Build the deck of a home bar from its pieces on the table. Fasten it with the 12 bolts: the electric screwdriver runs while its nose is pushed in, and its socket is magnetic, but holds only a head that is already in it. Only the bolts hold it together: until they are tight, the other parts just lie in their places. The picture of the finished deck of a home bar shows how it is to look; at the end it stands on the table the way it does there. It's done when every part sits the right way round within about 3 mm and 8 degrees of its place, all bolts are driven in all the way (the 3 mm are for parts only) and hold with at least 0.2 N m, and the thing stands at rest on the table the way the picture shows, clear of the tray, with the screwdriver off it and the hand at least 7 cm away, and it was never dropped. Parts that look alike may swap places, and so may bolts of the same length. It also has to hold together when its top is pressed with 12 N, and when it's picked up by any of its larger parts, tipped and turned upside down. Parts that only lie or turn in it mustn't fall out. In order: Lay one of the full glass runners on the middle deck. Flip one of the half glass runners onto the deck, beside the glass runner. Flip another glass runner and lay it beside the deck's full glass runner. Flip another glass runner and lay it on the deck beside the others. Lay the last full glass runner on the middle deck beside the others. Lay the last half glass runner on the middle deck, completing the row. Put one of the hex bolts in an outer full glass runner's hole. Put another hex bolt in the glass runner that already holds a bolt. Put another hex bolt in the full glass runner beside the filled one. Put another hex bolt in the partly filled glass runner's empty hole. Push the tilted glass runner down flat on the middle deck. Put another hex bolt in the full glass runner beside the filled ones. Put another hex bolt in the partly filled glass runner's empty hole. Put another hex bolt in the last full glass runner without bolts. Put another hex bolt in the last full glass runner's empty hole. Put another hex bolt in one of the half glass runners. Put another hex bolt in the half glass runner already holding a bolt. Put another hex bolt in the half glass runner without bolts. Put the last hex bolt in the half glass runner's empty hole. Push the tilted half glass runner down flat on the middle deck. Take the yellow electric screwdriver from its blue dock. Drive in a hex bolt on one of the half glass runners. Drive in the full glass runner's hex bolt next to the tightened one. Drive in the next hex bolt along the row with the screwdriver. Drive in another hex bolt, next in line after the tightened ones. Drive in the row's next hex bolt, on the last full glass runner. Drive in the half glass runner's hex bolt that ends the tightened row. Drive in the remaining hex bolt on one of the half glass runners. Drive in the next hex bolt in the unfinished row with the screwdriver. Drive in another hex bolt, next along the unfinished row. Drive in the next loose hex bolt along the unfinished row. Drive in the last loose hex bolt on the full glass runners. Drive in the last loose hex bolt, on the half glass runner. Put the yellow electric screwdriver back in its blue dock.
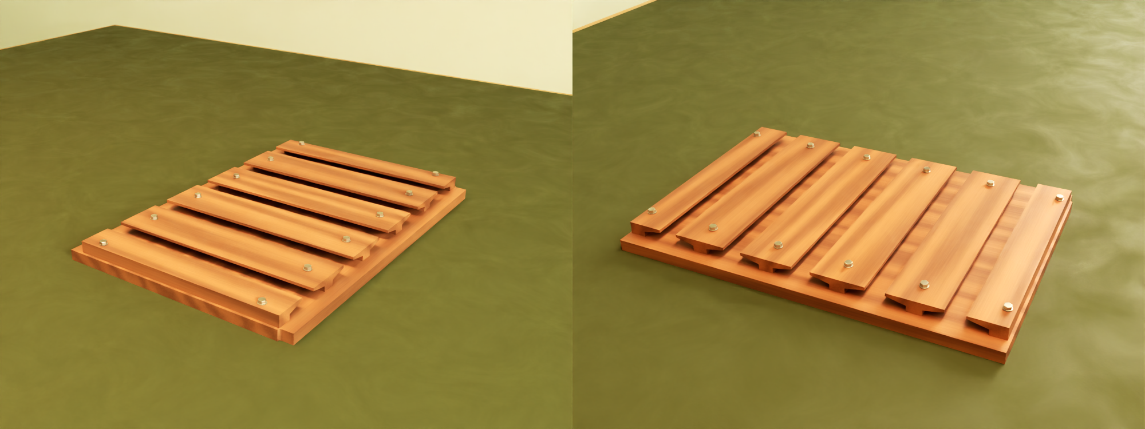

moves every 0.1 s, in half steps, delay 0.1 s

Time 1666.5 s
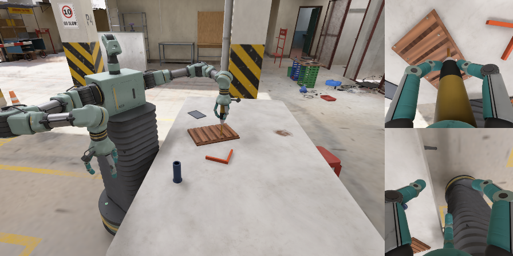C527 R414630414500600501426499568096t500444647i548528647m451528647e343573406 L550630543502600498525498403030t500525645i517489646m480488646e514569606

hold
L498496500
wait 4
L498496502
L498500502502500498500
hold
L496500502
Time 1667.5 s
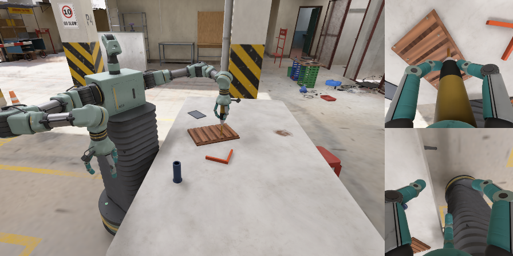C527 R414630414500600501426499568096t500444647i548528647m451528647e343573406 L550630543502600498525498403030t500525645i517489646m480488646e514569606

L496498502500500500500
hold
L498498504
hold
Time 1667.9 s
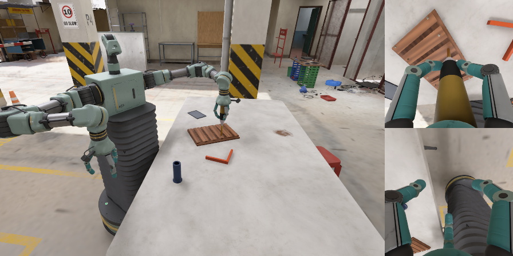C527 R414630414500600501426499568096t500444647i548528647m451528647e343573406 L550631543503600499525498403030t500525645i517489646m480488646e514569606

L498498506
Lm538523469
hold
L498500504
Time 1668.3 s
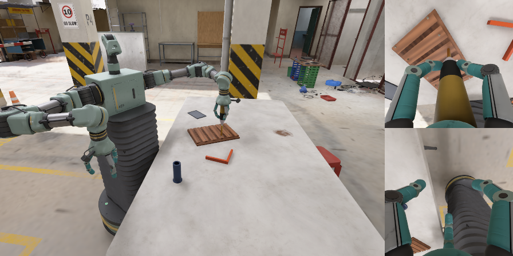C527 R414630414500600501426499568096t500444647i548528647m451528647e343573406 L550631543502600499525498403030t500525645i517489646m480488646e514569606

L498500504500500500500
L498502504
L498504502498500500500i463521469
L498506502
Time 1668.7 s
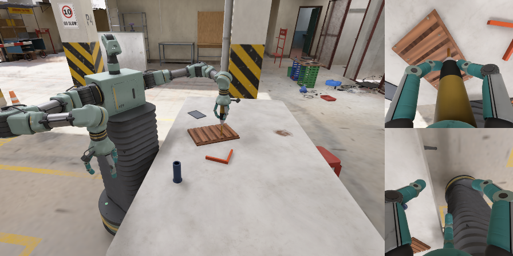C527 R413630414500600501426499568096t500444647i548528647m451528647e343573406 L550631543503600498525497403030t500525645i517489646m480489646e514569607

L498506502
L498506502498500500500
L498506502
L498508502
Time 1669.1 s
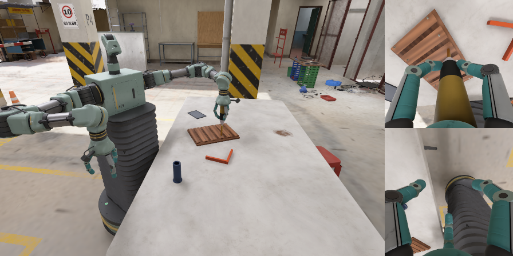C527 R413630414500600501426499568096t500444647i548528647m451528647e344573406 L550631543503600497525496403030t500525645i517489646m480488646e514570607

hold
L498506500
L498506500
L498508500
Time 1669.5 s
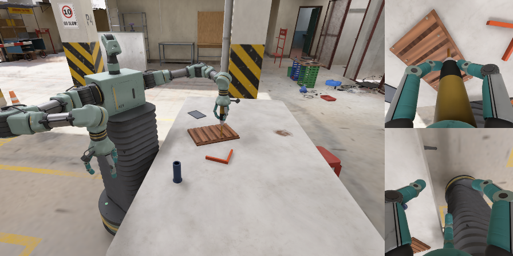C527 R413630414500600501426499568096t500444647i548528647m451528647e344573406 L550632543503600496525495403030t500525645i517489646m479489646e514570608

hold
L500510502
hold
L500510502
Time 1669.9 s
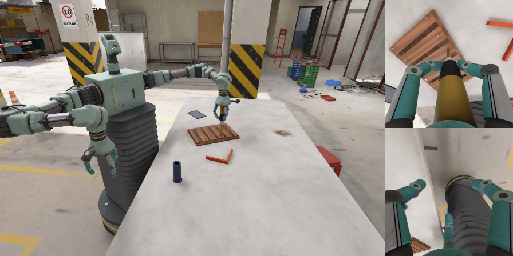C527 R413630414500600501426499568096t500444647i548528647m451528647e344573406 L550632543503600496525496403030t500525645i517489646m480488646e514571607

hold
L498510500
hold
hold
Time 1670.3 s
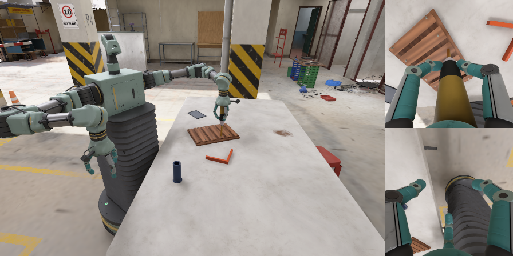C527 R413630414500600501426499568096t500444647i548528647m451528647e344573406 L550633543503600496525496403030t500525645i517488646m479488646e514571607

L498510502
Lm538524469
hold
L500510502
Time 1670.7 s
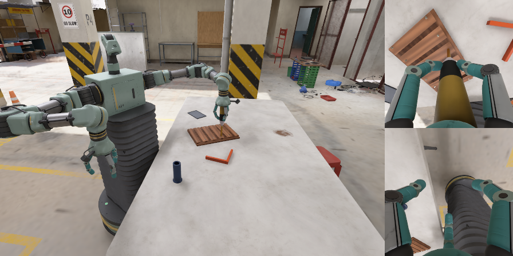C527 R413630414500600501426499568096t500444647i548528647m451528647e344573406 L550633543503600496525496403030t500525645i517488646m480488646e514571607

hold
hold
hold
hold
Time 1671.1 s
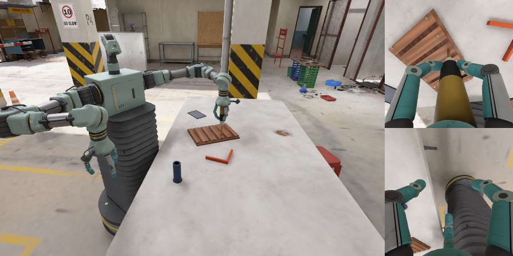C527 R413630414500600501426499568096t500444647i548528647m451528647e344573406 L550633543503600497525496403030t500525645i517488646m479488646e514571607

hold
hold
L498510502
L498514502
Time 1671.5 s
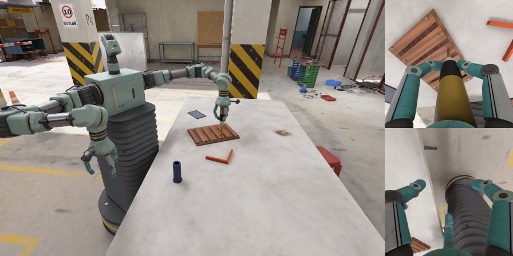C527 R413630414500600501426499568096t500444647i548528647m451528647e344573406 L550633543503600497525496403030t500525645i517488646m479488646e514571607

L500518502
L500522502
hold
L500524502i464523469m539522469
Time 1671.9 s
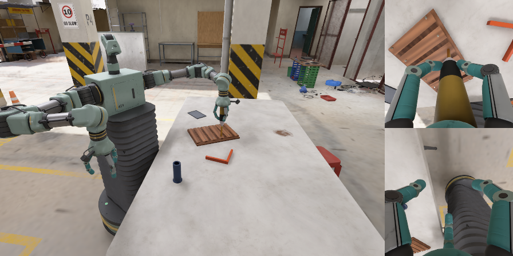C527 R413630414500600501426499568096t500444647i548528647m451528647e344573406 L550633543503600496525496403030t500525645i517488646m479488646e514571607

hold
hold
hold
hold
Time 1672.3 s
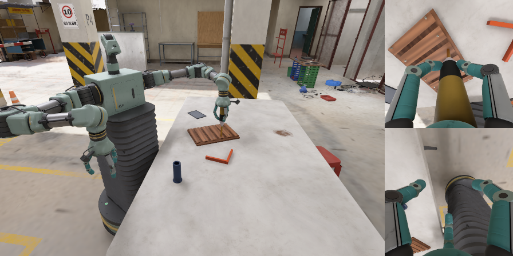C527 R413630414500600501426499568096t500444647i548528647m451528647e344573406 L550633542503600497525496403030t500524645i517488646m480488646e514571607

hold
hold
hold
L500524506
